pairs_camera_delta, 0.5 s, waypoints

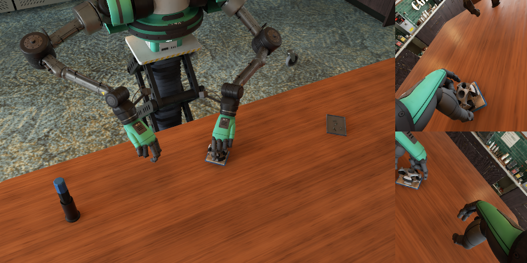R -166 73 1242, -2 71 70, 73 49 -48, 40, tips 15 19 124, 24 74 125, 7 75 125, -10 40 66, -21 39 60. L 75 61 1368, -2 71 70, 28 -67 69, 58, tips 15 3 124, 15 -96 125, 6 -44 74, -10 -40 66, -21 -39 60. Base. Camera 1810, 2 -71 -70

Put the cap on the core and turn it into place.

R: position x=+0 y=+0 z=+0 grip=+1 thumb thumb_x=+0 thumb_y=+0 thumb_z=+0 index index_x=+0 index_y=+0 index_z=+0 middle middle_x=+0 middle_y=+0 middle_z=+0 ring ring_x=+0 ring_y=+0 ring_z=+0 little little_x=+0 little_y=+0 little_z=+0 | L: position x=+0 y=+0 z=+0 grip=-27 thumb thumb_x=+0 thumb_y=-15 thumb_z=+0 index index_x=+0 index_y=+13 index_z=+0 middle middle_x=+0 middle_y=+0 middle_z=+0 ring ring_x=+0 ring_y=+0 ring_z=+0 little little_x=+0 little_y=+0 little_z=+0 | base forward=+0 left=+0 turn_left=+0.0
